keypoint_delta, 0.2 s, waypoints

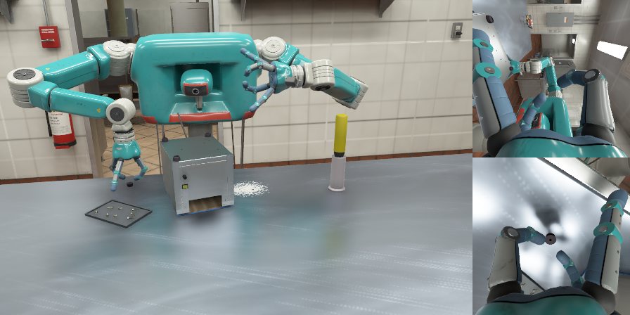R -338 446 1084, 0 100 1, 98 0 -22, 28, tips 0 -21 112, 93 0 112, 0 21 111, -96 0 109. L 16 138 1016, -99 0 -13, 9 -71 -70, 28, tips 0 21 111, 96 0 109, 0 -20 111, -95 0 110. Base. Camera 1229, -1 33 94, 100 2 0

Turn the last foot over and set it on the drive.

R498517499504500500495499501t500500500i503500497m500500500r500500500 L500500500501497496500503503t500500500i500500500m500499500r497500497
